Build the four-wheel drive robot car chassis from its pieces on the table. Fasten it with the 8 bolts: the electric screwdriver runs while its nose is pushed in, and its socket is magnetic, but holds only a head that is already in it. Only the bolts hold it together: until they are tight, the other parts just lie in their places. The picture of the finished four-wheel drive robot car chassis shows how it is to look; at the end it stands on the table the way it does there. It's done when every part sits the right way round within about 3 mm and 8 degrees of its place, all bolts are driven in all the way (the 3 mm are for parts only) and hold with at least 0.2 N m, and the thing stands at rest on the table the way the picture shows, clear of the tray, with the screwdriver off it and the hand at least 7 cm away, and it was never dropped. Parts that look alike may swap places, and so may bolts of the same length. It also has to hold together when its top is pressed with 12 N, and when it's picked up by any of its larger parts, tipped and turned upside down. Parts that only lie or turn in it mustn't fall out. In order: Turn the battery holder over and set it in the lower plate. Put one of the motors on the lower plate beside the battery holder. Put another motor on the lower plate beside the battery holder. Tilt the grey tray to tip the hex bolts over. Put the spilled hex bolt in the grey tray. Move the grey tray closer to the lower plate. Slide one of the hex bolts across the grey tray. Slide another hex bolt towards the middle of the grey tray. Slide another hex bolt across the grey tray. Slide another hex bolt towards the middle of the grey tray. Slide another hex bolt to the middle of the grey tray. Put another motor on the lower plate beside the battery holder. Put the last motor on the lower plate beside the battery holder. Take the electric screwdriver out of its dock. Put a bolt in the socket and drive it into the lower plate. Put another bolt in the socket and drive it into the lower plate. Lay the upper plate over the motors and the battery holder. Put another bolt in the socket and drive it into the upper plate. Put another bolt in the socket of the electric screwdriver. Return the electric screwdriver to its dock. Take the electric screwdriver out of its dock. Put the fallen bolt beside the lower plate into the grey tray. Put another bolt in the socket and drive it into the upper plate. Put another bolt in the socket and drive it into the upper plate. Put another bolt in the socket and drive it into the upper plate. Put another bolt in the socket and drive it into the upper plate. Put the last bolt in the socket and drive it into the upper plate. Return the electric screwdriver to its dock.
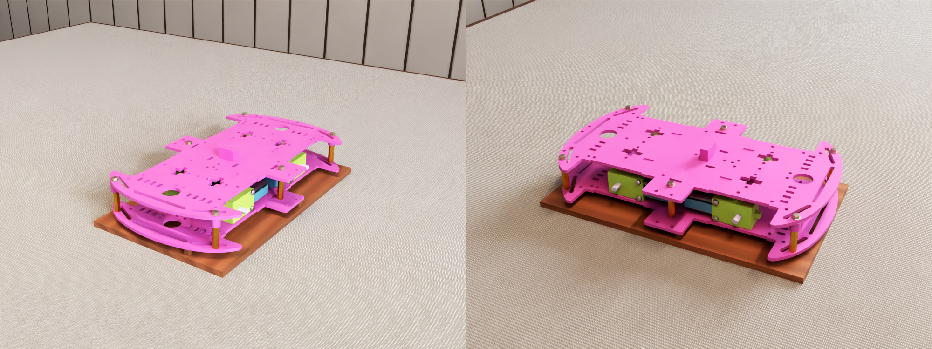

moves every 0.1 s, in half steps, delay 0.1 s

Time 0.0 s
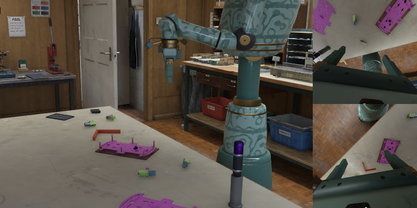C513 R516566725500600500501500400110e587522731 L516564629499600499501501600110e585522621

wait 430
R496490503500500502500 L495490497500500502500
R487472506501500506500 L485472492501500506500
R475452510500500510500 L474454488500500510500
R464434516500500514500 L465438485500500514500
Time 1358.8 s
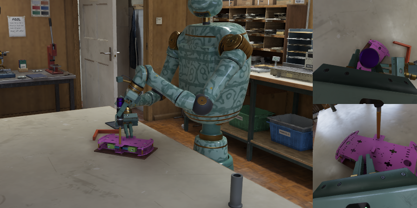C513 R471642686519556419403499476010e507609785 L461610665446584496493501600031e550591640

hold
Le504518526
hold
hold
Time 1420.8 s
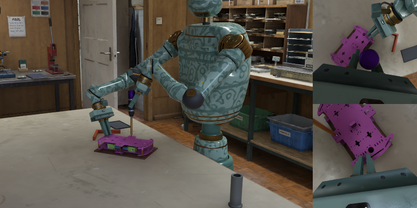C513 R444642696532589467429500430011e472582768 L472607693451587496493500600031e541586643

hold
L499504496
hold
L499502496
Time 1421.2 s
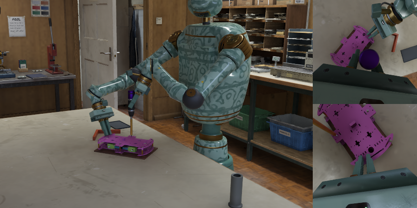C513 R444642696532589467429499430011e472582768 L472607692451587497493500600031e541586643

L499502496
L499502494
hold
L499502496
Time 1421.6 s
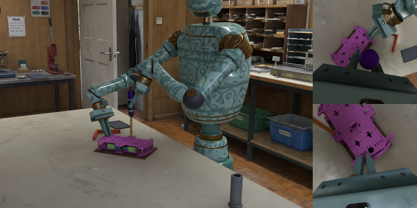C513 R444642696532589467429500430011e472582768 L472607692451587496493500600031e541586642

L500500498
L500500500
L500502502
L500502502
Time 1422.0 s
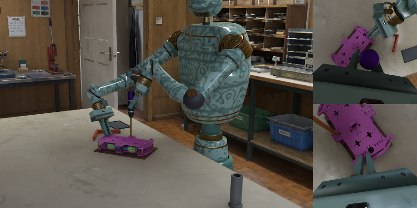C513 R444642696532589467429500430011e472582768 L472608692451587497493500600031e542586642

L500502502
L500504502
L501504504
L499506504
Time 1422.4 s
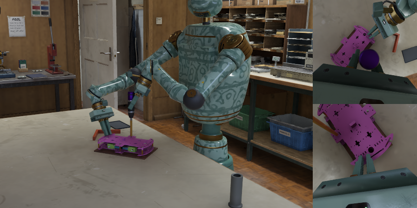C513 R444642696532589467429500430011e472582768 L472608692451587496493501600031e541586643

L500504502
L502502500
hold
L500504498
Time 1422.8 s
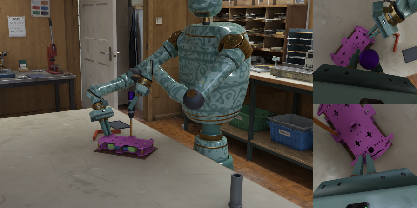C513 R444642696532589467429500430011e472582768 L472608692451587496493501600031e542586643

L500504498
L502502498
L501502496
hold
